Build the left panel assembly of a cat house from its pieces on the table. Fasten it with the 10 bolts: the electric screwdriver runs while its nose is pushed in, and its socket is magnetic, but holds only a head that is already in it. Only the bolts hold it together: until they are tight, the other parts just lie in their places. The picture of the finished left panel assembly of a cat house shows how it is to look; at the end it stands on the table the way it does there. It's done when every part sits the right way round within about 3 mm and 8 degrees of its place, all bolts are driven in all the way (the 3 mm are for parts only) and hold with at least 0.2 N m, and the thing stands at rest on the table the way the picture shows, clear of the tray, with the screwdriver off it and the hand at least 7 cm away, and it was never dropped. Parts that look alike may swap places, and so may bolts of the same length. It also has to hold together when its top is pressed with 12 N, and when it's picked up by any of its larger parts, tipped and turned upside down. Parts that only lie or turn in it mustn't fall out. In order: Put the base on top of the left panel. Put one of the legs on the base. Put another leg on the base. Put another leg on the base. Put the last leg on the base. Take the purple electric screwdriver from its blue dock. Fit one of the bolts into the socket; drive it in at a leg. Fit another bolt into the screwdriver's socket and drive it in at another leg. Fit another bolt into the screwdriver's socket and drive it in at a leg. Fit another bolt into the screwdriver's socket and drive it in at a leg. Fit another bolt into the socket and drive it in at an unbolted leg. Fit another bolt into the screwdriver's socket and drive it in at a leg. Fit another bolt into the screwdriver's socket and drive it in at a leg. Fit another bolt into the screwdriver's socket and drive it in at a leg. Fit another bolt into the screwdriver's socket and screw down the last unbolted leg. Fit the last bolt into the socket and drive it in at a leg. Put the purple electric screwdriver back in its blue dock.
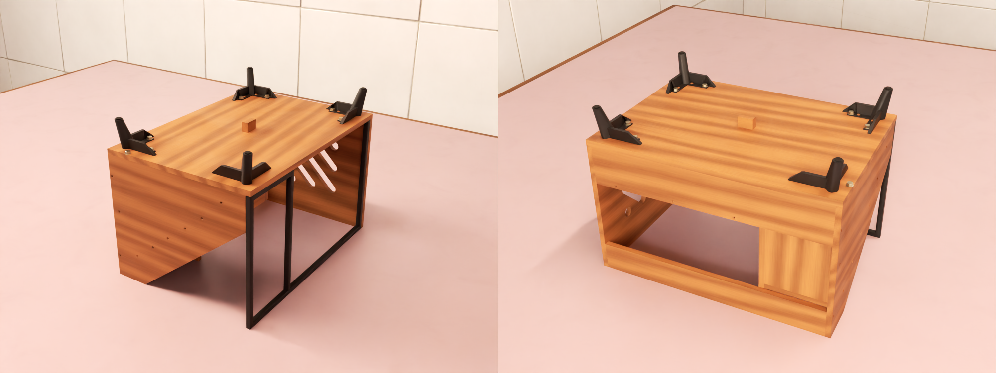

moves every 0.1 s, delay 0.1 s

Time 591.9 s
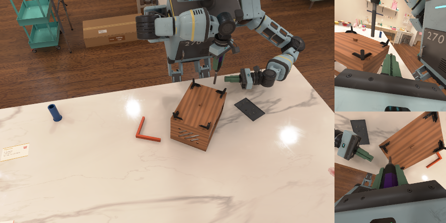C550 R558689480500600500430500428029e481637479 L572722494400507506506500600003e676713550

R530501529
R522503522
R515504514
R508504506
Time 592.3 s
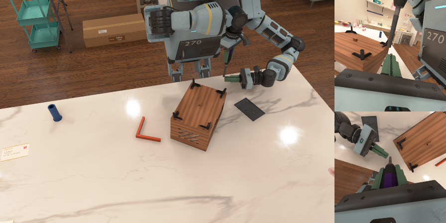C550 R570690493500600500430500428029e494634481 L572722494400507506506500600003e676713550

R503503501
hold
hold
R500499501
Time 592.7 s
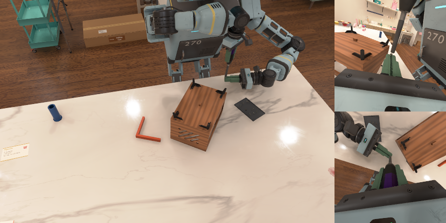C550 R573691494500600500430500429029e496634482 L572722494400507506506500600003e676713550

hold
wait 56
R499501499
R499502498
R499504499
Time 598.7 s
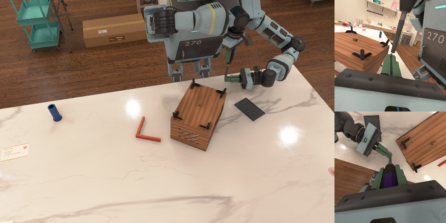C550 R572691494500600500430500428029e496634481 L572722494400507506506500600003e676713550

R500506500
R500507500
R500507500
R500507500 L499497500
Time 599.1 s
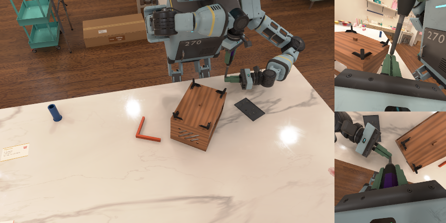C550 R572693494500600500430500429029e496635481 L572723494400508506506500600003e676713550

R500507500
hold
hold
L500497500
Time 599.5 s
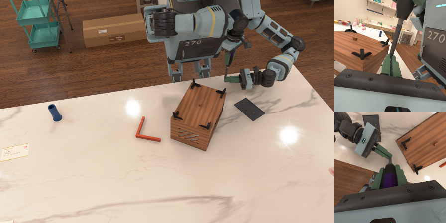C550 R572694494500600500430500428029e496636481 L572723494401508506506500600003e676713550

hold
L500498500
R499503500
R500499500500500500500 L500500500500500500500
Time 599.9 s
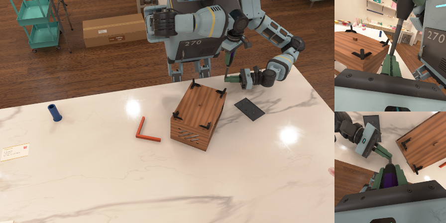C550 R573694494501600500430501428029e496636481 L572723494401508507507500600003e676713550

hold
hold
hold
hold
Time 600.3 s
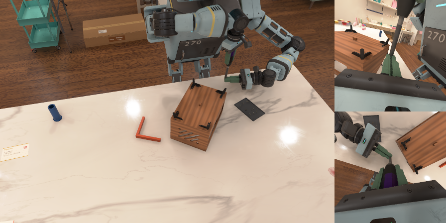C550 R573694494501600500430501428029e496635481 L572723494401508507507500600002e676713550

L500499500
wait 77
L500499500500500500507
hold
hold
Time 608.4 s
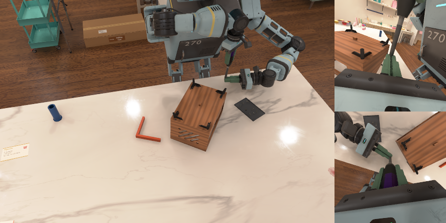C550 R573694494501600500430501428029e496635481 L572723494401509507507500600008e676713550

R500500500 L503498500
R500497499 L507498500
R498495498 L511500499496500500500
R497493496 L513503499491501499500
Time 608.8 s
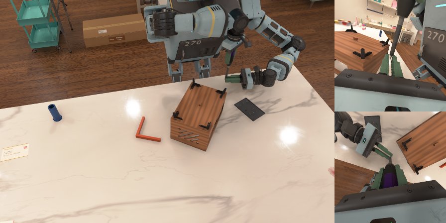C550 R573693494501600500430501428029e496635481 L574722494401509507507501600008e677712551

R496493489 L513505498483503496500
R493496482 L513507497475505494500
R490502475 L511510496468506493500
R489507472 L509513497462508492500
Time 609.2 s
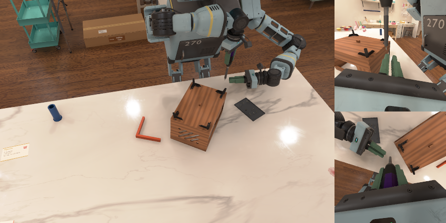C550 R571691490501600500430501428029e494636480 L579724493401515508511524597008e677712552

R491510477 L507513498460510491500e501497498
R493511485 L507512498460512491500
R496508493 L508511498461514491500
R499506498 L508511498461516491500
